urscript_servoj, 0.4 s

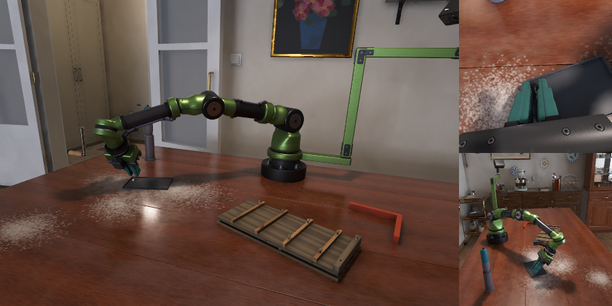R joints 44 74 -15 34 -55 114 -95, 276 -473 38, -60 -9 -79, -15 99 0, 13. Camera 1030 119 371, -91 -30 -27, -32 95 3
servoj([0.7639, 1.2948, -0.2586, 0.5892, -0.9574, 1.9929, -1.6515])
rq_move(220)

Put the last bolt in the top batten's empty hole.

servoj([0.7660, 1.3183, -0.2585, 0.5647, -0.9562, 1.9951, -1.6496])
